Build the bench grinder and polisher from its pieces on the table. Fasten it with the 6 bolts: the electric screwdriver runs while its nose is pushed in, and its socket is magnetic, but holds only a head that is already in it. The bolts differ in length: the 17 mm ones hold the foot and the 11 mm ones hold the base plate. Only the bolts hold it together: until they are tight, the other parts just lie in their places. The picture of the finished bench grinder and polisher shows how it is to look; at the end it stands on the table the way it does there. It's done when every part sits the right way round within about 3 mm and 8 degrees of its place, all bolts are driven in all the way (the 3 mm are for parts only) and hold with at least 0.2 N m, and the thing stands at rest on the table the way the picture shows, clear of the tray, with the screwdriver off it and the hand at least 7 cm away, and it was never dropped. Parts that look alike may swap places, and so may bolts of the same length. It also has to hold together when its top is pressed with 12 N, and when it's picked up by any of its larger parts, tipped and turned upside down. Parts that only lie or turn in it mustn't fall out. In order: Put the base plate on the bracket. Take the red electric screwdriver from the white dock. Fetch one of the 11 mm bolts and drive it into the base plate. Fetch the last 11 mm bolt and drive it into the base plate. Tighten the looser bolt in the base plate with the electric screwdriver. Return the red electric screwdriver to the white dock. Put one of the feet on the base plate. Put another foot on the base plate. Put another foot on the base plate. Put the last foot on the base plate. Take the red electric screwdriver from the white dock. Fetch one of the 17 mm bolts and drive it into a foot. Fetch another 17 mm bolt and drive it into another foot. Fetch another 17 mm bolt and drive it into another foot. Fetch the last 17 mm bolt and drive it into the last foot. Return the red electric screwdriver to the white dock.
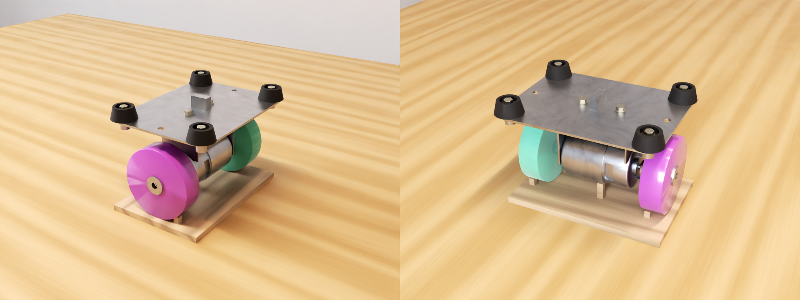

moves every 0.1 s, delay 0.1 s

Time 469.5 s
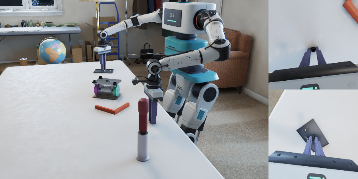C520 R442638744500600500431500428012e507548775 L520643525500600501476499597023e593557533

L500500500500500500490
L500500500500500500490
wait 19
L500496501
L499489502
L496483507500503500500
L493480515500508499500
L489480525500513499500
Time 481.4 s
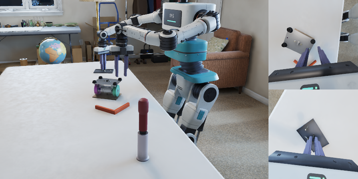C520 R442638744500600500431500428012e507548775 L482611609498600497594503535040e540552564

L515498452496477504500
L515499450496477504503
L514499449497477504500
L513498450497477505503e529496477
L514498450497477506500
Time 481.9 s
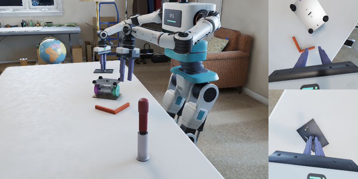C520 R442638744500600500431500428012e507548775 L488610584492599489572513568046e555553548

L514498450497477507503
L514497450497477507500
L513496450498477507503
L513496450498478508500
L513496450498478508500
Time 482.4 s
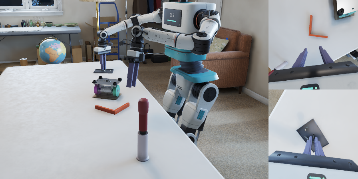C520 R442638744500600500431500428012e507548775 L495609555486597480533524591055e572551537

L514497450498478509500
L515498450499478510503e532493491
L515497451499478510500
L515497450499478510500
L515497450500479511500
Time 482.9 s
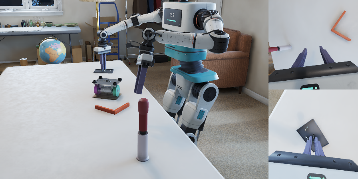C520 R442638744500600500431500428012e507547775 L503607527480593471488527595058e590549531

L515497450500479511500
L514497450500479512500
L513496450500479512505
L513496450501480513500
L512497450501480513500
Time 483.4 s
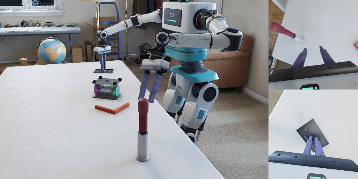C520 R442638744500600500431500428012e507547775 L510605496473588461442517579058e603546530

L513497451501480513500
L511497455500483512497
L506499461500487509500
L501503468500491506500e493501499
L495505477500495503507
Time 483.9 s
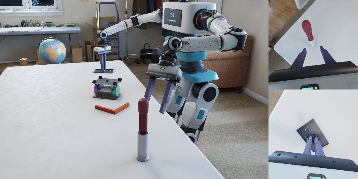C520 R442638744500600500431500428012e507547775 L515604472468583454418500557063e607546530

L492504485
L495504492
L497502497
L499500499
hold
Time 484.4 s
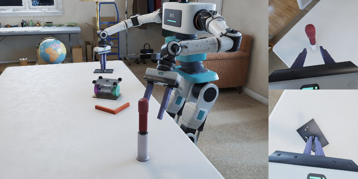C520 R442638744500600500431500428012e507548775 L513606466468583453416499555060e602547530

L500500500
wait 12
L499500499
L497503495
L493506490
L490509485
L488510481
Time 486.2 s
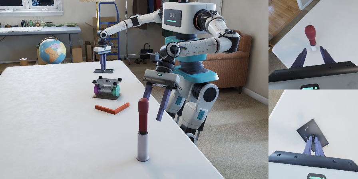C520 R442638744500600500431500428012e507548775 L511607463468582453417499555060e599548530

L488509480
L489506482
L490503485
L493501489499500500500
L496501493
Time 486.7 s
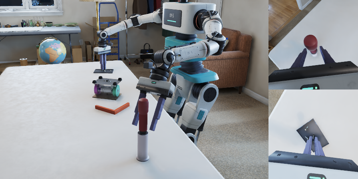C520 R442638744500600500431500428012e507548775 L505611454468583454417499555060e585551533

L498500496
L498500498
hold
hold
L501500500
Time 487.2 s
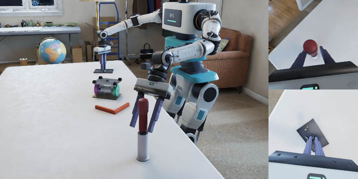C520 R442638744500600500431500428012e507548775 L503612452468582453417499555060e581551534

hold
hold
L500500500500500500460
L500500500500500500460
L500500500500500500460
L500500500500500500460
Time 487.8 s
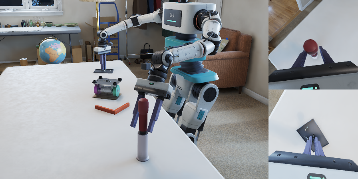C520 R442638744500600500431500428012e507548775 L503612452468582453417500555045e581551534

L500500500500500500465
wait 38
R500501500
R501503500500498500500
R501506500500497500500
R501507500500497500500
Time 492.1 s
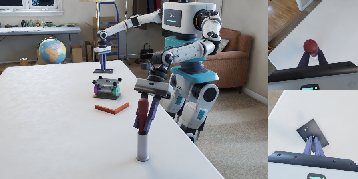C520 R443639744500600500432500427012e507548775 L504612452468582453417500555030e581551534

R501507500500497500500
R500505500
R500504500
hold
R499501500
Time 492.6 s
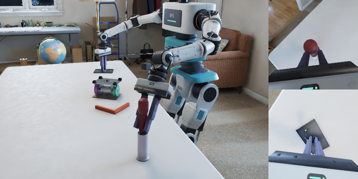C520 R443642744500600500434500424012e507549775 L504612452468582453417500555030e581551534

R499500500500500500497
R499500500500500500505
R500500500
R500500500499500500497
hold
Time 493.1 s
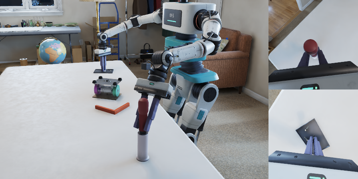C520 R443642744501600500434500424003e507549775 L504612452468582453417500555030e581551534

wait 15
L500499500
L500494500
L500486501
L500475501
L500468501
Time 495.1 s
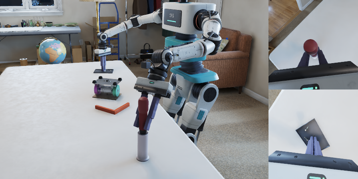C520 R443642744501600499434500425003e507549775 L504609452469582453417500555030e582550533

L500462500
L500458500
L499457501
L498460506500501500500
L495468516500503500500e506487497
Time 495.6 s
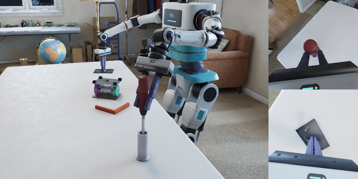C520 R443642744501600499434500425003e507549775 L504589452468582453417499555030e583543532

R500499500e501501500 L492475527500505500500
R501492499 L489483539501507500500
R502485496 L488490547501508499500
R502479488497502500500 L487492551501509499500
R505479478493504498500 L485492552501509499500e508498499
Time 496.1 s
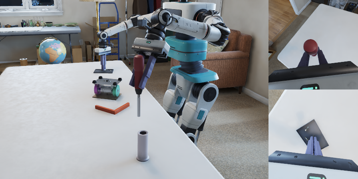C520 R443639743501600499434500425003e508548775 L500577466465583456422500562030e589540530

R508483465489505497500 L485492553502509499500
R510487455486507496500 L485492553502510499500
R513490449485507495500 L486493552501510499500
R513490447484508496500 L486494552501509499500
R513491447484508496500 L485494553502509500500
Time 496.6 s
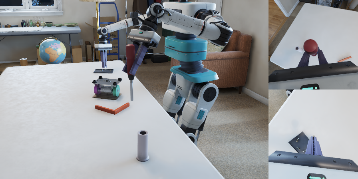C520 R447629723504597478426488433003e508548776 L492573498459584464435500576030e590540530

R511491447483508495500 L485493554502510500500e489498501
R511491447483507494500e496505496 L486493554501510499500
R512490447484507494500 L486491554500509500500
R512488447484507494500 L487491553500509501500
R514490448484506493500 L487493552500510501500
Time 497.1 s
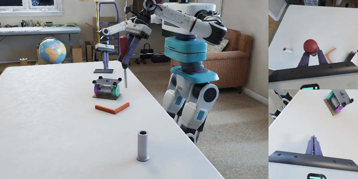C520 R453623693507585449416477451003e506551774 L484569527454584473449500586030e584539531

R512489448484506492500 L487492552501510500500
R512489448484506492500 L487491552500509500500
R513488449484506492500 L487491551500509501500
R513488450484506492500 L488492551500509501500
R512488449484505492500 L488491552500509501500
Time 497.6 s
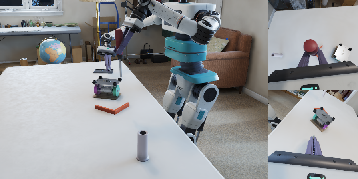C520 R459618667511567427409478466003e504559768 L478566554449584481464500593030e572539535

R512488449484504492500 L487492552500509501500
R512487450484504491500e498522478 L487493552500510501500e473494515
R512487451484504490500 L488494551500509501500
R512487451485503490500 L489497545500508501500
R513487451485503490500 L490503537500507501500
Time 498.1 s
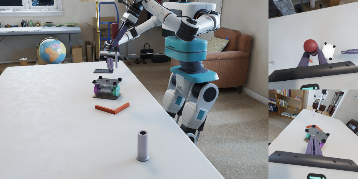C520 R465610636513537408403487481003e502571757 L471561585445583490482500598030e556537544

R513487452485503491500 L494508523
R513490454487503492500 L498511512501502501500
R510492457490502494500e504520467 L499508505
R506495461493501496500 L500505501500501500500
R504498467
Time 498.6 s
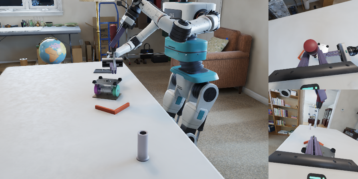C520 R471604610512510401401499487003e504586738 L468566597444582495489499599030e551539549

R503500474
R501501483
R501501491500501500500
hold
hold
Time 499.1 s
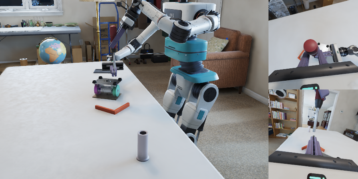C520 R472604597512507401401500488003e504588727 L468566597444583495490499599030e551540549

hold
hold
hold
R500500500
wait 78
L501502500
L501506500
L500508500
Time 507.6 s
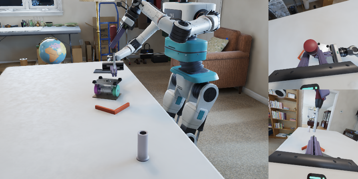C520 R472604597512507401401500488003e504589727 L469567597444583495490499599030e551540548

L500507500
R500499500 L500506500
L500504500
L500502500
L500501500
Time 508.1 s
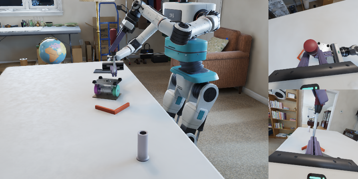C520 R472604597512507401401500488003e504588727 L468570597444582495490499599030e552542548

hold
L501501499
hold
L501500500
L501500501
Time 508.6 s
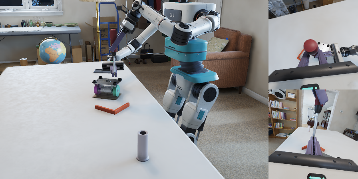C520 R472605597512508401401500488003e504588727 L468571597443582495490499599030e552543548

L501501502
hold
L500502501
L500502500
R500498500 L500503500
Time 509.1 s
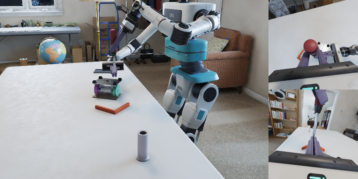C520 R472605597512508401401500488003e504588727 L468571597443582494490500599030e552543548

L501504500
L501505500
L501505499
L500505499
L500505499
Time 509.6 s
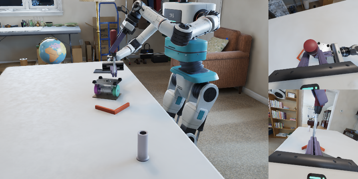C520 R472605597512508401401500488003e504588727 L468572597443582495490499599030e553543548

L500505499
hold
hold
L501503500
hold
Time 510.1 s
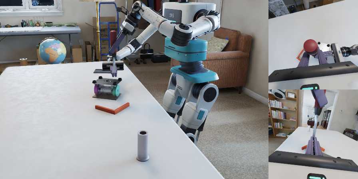C520 R472605597512508401401500488003e504588727 L468573597443582495490499599030e553544548

L500500500
L500497500
L500497500
R500499500499500500497
hold
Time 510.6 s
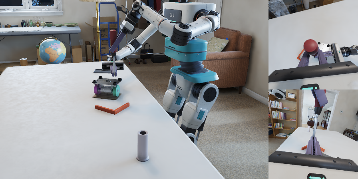C520 R472604597512507401401500488002e504588727 L468572596443582495490499599030e552543548

hold
R500500500500500500505
hold
hold
hold
R500500501500500500505
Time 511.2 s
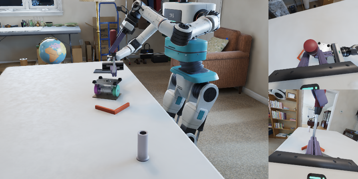C520 R472604597512507401401500488001e504588727 L468572596443582494490500599030e552543548

hold
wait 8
R500500500500500500515
R500500500500500500512
hold
hold
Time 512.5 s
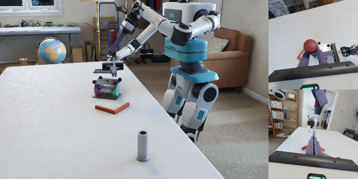C520 R472604597512508401401500488012e504588727 L468572596444582495490499599030e552543548

R501500501500500500520
R500500505
R499500509500500500540
R498499514500500500540
R498498517500500500539
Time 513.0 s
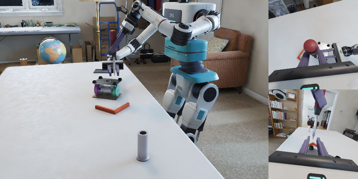C520 R472604600512507401401500488042e504588729 L468572596444583495490499599030e552543548

R498498518 L500502500e501498499
R498498516 L501507500
R499499510 L501511501
R500500506 L501514501
L501513500
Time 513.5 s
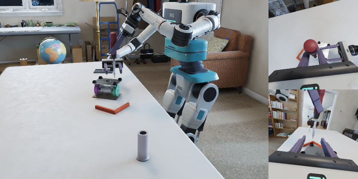C520 R471604608512508401401500488070e505588736 L468575597444582495490499599030e553544547

L501511500
L502508500
L501504499
hold
hold
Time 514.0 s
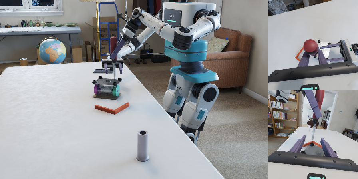C520 R471604608512507401401500488070e505588737 L469581596444582495490499599030e554547547

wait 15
L501501500
L500503500
L500503501
L501503501
L501503501
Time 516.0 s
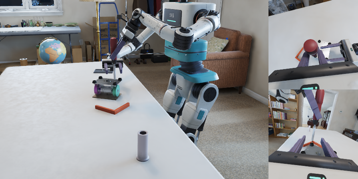C520 R471604608512507401401500488070e505588737 L469582596444582495490499599030e555548547

hold
L500501500
L500501500
L501501500
L501501500
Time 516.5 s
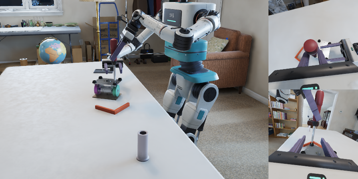C520 R471604608512507401401500488070e505588737 L469584597444583495490499599030e555549547

L500501500
L500501500
L500501501
L500501501
L500501501
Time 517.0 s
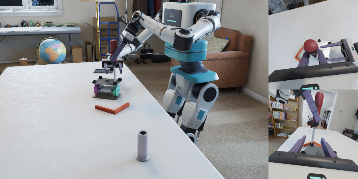C520 R471604608512507401401500488070e505588737 L469585597444583495490499599030e555549547

L501501500
L501501500
L500501500
L500501501
L501501501
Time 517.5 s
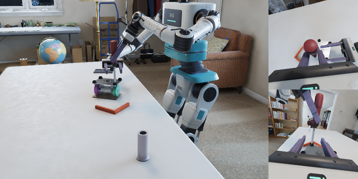C520 R471603608512507401401500488070e505588737 L469586597444582495490499599030e555550547

L501501500
L500499500
hold
hold
hold
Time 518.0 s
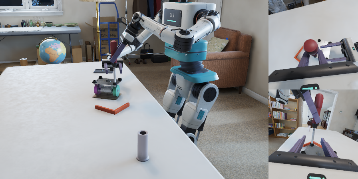C520 R471604608512507401401500488070e505588737 L469586597444582495490500599030e555550547

hold
hold
hold
L501500500
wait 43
L500501500
L500502500
L500504500
hold
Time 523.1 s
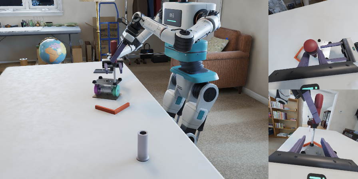C520 R471603608512507401401500488070e505588737 L469586597443582495490499599030e555550547

L500504500
hold
L500504500
hold
hold
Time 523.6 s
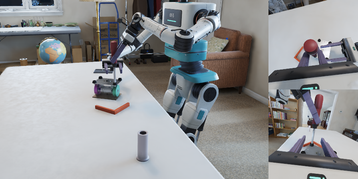C520 R471603608512507401401500488070e505588737 L469587597443582494490500599030e555550547

hold
hold
Le500515505
L500504500
L500505500
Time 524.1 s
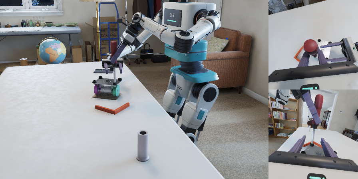C520 R471603608512507401401500488070e505587737 L469587597443582494490500599030e555553548

hold
hold
L500504500
L500505500
hold
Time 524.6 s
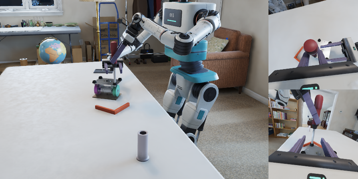C520 R471603608512507401401500488070e505587737 L469587597443582494490500599030e555554548

hold
hold
hold
L500505500
hold
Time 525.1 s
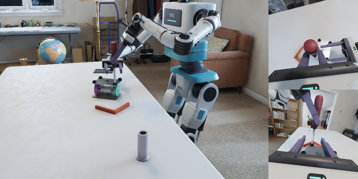C520 R471603608512507401401500488070e505587737 L469587597443582494490500599030e555554548

hold
hold
R499500503
R498498510 L500505500
R497497519501500501497
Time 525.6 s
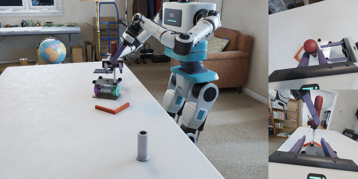C520 R471603609512507401401500488070e505587737 L469588597443582494490500599030e555554548

R494497528502499504507
R491499536504498509490
R489504542507496516500
R487509546510494522489 L500505500
R486512547512493526500
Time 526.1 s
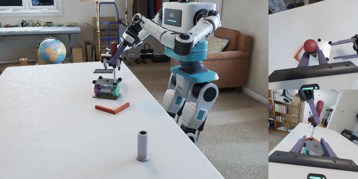C520 R468603626512516402402486485067e506581750 L469588597443582494490500599030e556555548

R486514548513492528484e498473528
R487514549513489528500
R487514550514487527495
R486513551514486527500 L500505500
R486513551514485526494
